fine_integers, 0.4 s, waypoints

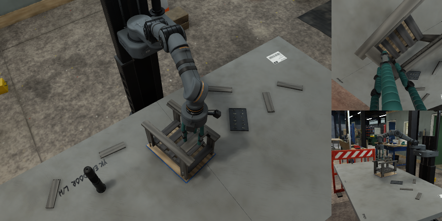R 687 -110 242, 0 -4 -100, -98 -21 0, 54. Base. Camera 1178 -454 1242, -54 26 -80, 53 85 -8
68711,-10962,24162,24163,-19609,452,5413,0,0,0

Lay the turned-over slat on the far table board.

69051,-10755,22204,24164,-19604,497,4444,1,65,2
